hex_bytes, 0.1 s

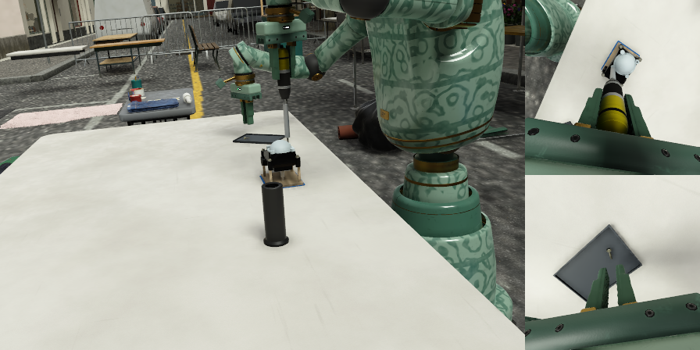R -75 365 1730, 0 100 0, -59 0 80, 13. L 37 165 1288, -1 100 2, -88 0 -48, 31. Base. Camera 428, -2 31 95, 100 8 0

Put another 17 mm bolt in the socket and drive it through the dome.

800800800800800800E2B800800800800800800CEB800800800
